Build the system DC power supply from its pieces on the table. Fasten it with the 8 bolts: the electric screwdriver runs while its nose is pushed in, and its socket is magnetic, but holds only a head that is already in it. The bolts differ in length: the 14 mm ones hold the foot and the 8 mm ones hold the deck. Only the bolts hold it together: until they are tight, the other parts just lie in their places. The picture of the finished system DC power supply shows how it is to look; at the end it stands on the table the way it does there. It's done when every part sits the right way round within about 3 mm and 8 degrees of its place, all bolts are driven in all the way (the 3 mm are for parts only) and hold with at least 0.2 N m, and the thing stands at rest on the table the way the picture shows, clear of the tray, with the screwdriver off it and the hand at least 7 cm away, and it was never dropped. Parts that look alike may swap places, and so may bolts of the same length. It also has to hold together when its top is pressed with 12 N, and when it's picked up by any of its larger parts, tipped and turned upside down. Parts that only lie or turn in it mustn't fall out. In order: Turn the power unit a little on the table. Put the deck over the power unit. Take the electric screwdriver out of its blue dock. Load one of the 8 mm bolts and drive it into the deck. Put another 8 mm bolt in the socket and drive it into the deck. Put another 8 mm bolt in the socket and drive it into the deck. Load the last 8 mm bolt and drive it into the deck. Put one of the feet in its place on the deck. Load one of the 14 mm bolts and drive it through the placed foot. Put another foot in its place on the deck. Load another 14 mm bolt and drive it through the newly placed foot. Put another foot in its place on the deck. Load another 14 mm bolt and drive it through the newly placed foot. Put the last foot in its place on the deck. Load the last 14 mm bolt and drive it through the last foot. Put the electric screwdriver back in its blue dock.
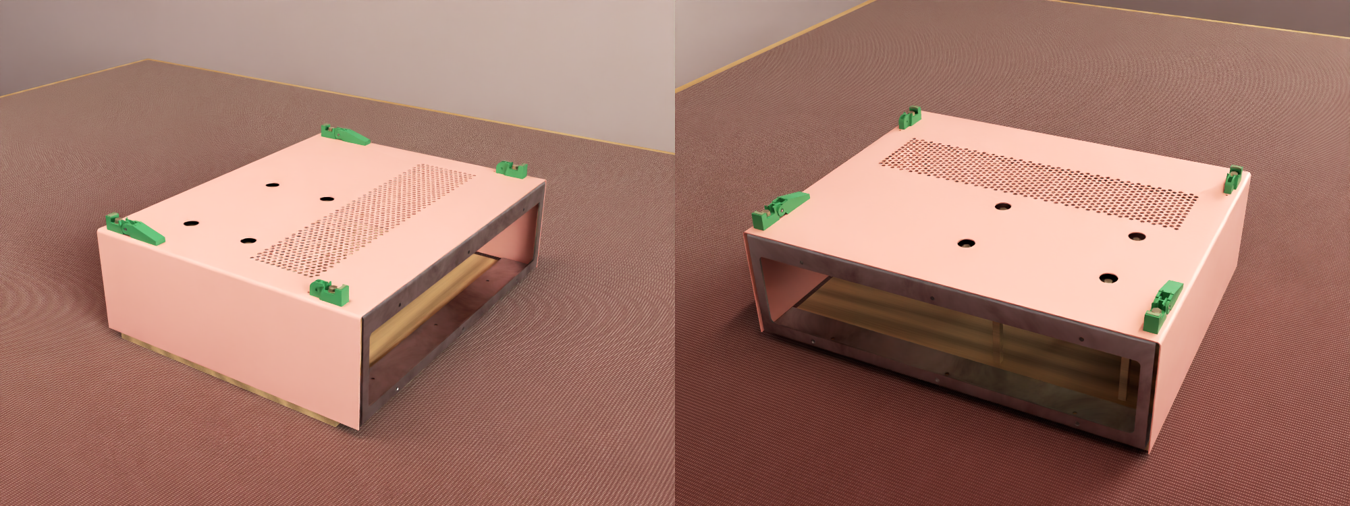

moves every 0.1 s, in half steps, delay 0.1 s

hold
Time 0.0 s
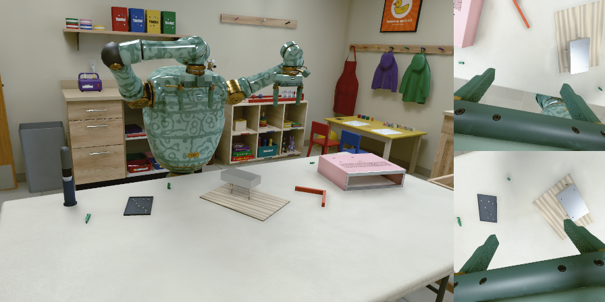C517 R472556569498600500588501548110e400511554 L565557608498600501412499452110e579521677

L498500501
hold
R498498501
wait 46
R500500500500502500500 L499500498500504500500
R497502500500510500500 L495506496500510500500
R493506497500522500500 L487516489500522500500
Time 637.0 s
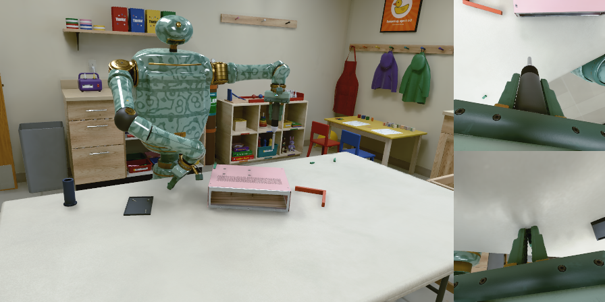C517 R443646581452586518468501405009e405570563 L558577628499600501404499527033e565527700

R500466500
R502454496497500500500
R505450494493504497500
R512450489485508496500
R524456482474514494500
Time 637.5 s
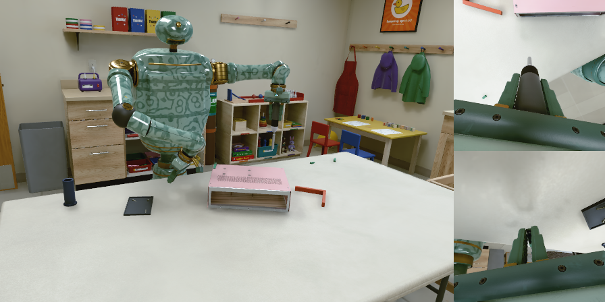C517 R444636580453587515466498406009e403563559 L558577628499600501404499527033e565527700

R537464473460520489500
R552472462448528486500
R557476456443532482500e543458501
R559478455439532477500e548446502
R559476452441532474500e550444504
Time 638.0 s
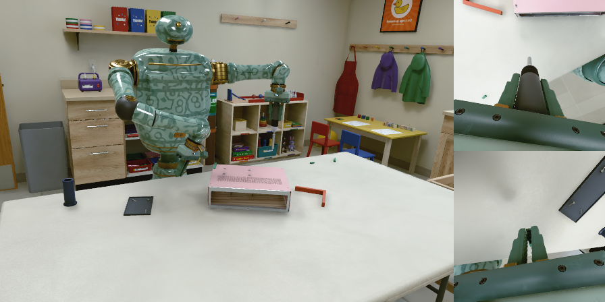C517 R456627571464592486444467424009e412553559 L558577628499600501404499527033e565527700

R561474451443532470500e550446511
R560472446444532467500e551446515
R557468446443532462500e551446520
R555468450446530460500e548452522
R556464452448528456500e546460526
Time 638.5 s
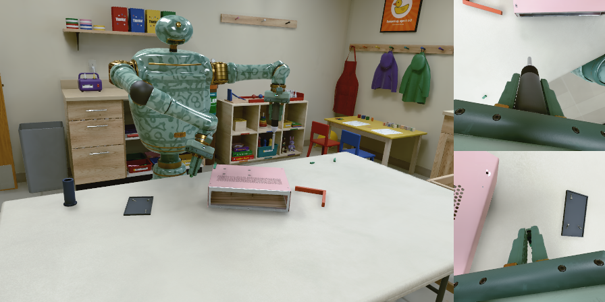C517 R471620558481583447415459467009e425539563 L558577628499600501404499527033e565527700

R553466454450526455500e544474530
R554474456453524452500
R551484461458520456500e539506533
R542496469466516463500
R530500480476510473500
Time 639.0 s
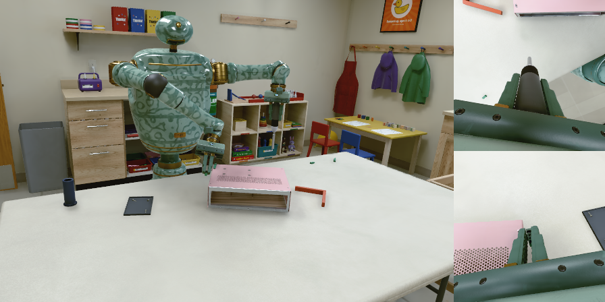C517 R485614547495559419401490498009e436538571 L557577628499600501404499527033e565528700

R515506489487504485500
R504508495494502492500
hold
hold
hold
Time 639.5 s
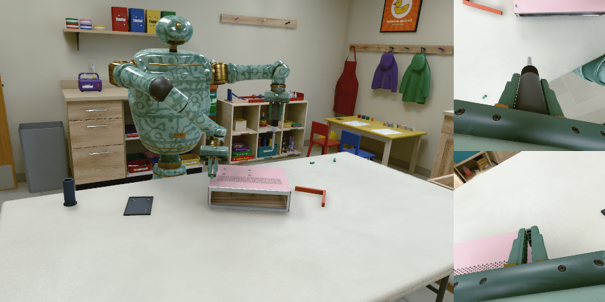C517 R488616545498552415400501503009e437541573 L558577628499600501404499527033e565528700

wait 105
R497500500
R497508500
R496516498
R496520498500502500500
R497520500
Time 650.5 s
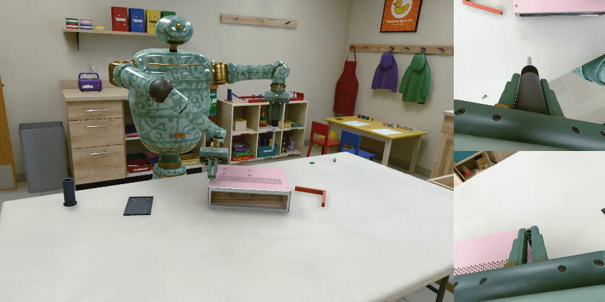C517 R487618544498552415400501503009e437544573 L558577628499600501404499527033e565528700

R498518501
R498510501
R498504501
hold
hold
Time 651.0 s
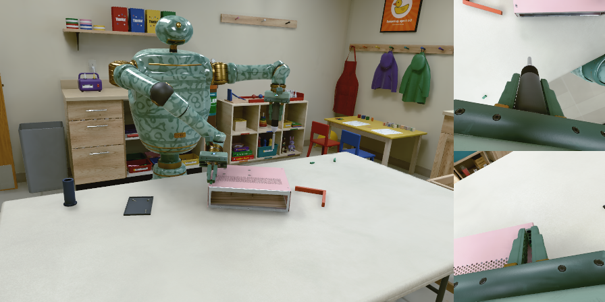C517 R487621544497552414400501503009e437546574 L558577628499600501404499527033e565528700

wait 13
R500500500
R499498498
R500498497
hold
hold
R500500500
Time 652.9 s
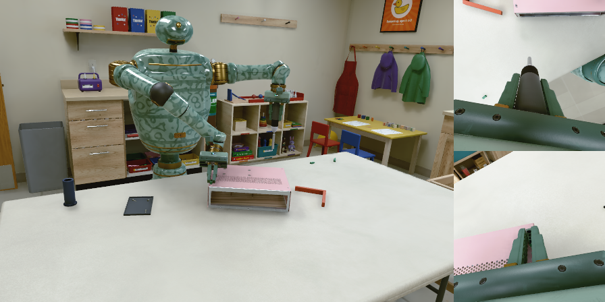C517 R487621544497552415400501503009e437546574 L558577628499600501404499527033e565528700

hold
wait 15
R500498503
R500496503
hold
hold
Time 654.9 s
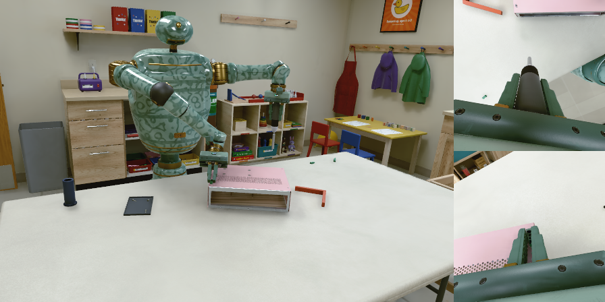C517 R487621544497552415400501503009e437546574 L558577628499600501404499527033e565528700

R498500501
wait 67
R500500500500500500511
hold
hold
R498496501
R498492504
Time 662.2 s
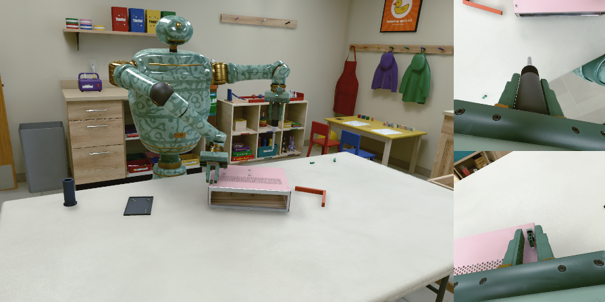C517 R488621544497552415400501503020e437546574 L558577628499600501404499527033e565528700

R497486507
R497482510
R490480510504500499500
R477478509512502499503
R455486506520502498500e461462459
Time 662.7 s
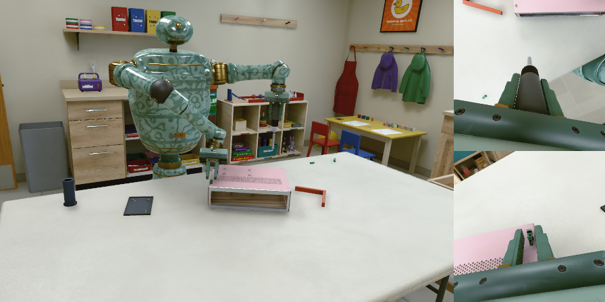C517 R486617546498554416400501503020e435540571 L558577628499600501404499527033e565528700

R434500504531502495493e440456447
R416514504538504495500
R408524505541504495497
R407536508542504497500
R410542509542504497497
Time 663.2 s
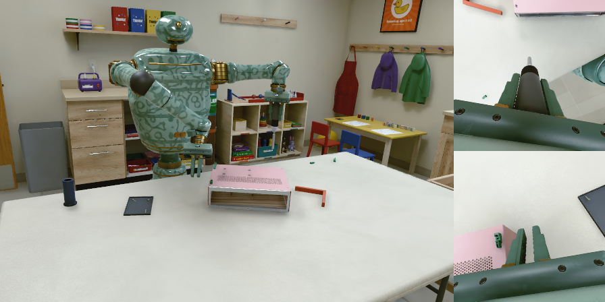C517 R467620547499577436400504506013e413535556 L558577628499600501404499527033e565527700

R409544511542504497500
R411544513544506495500e385520475
R406546514545506494500
R401544513546506496500
R403544513545506497500
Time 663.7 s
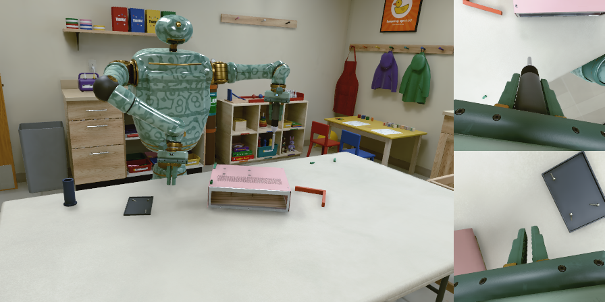C517 R443631550500596471401504512009e382541551 L558577628499600501404499527033e565527700

R417542511539504496500
R438536510529504499500
R461528508519502499500
R482520506510500500500
R494512502
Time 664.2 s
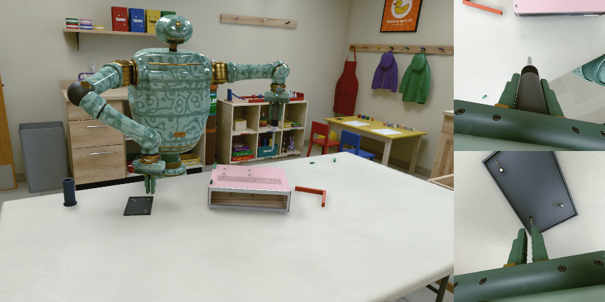C517 R426641552502600497401502516009e367546553 L557577628499600501404499527033e565527700

R498506501
hold
hold
hold
hold
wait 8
